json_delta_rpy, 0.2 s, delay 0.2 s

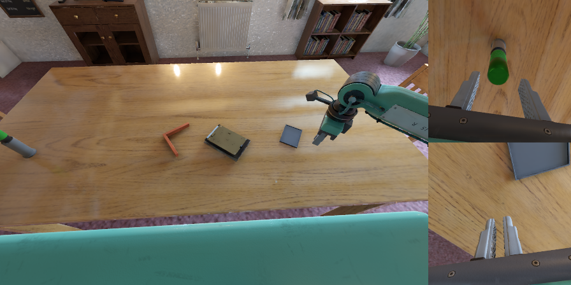R 453 -388 134, -1 -2 -100, 80 -60 0, 11. L 543 766 241, 1 0 -100, 100 0 1, 56. Base. Head -3 54. Camera 127 -3 599, 58 -3 -81, -5 -100 0

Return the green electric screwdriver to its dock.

{"left": {"position": {"x": 0.0, "y": 0.0, "z": 1.0}}}
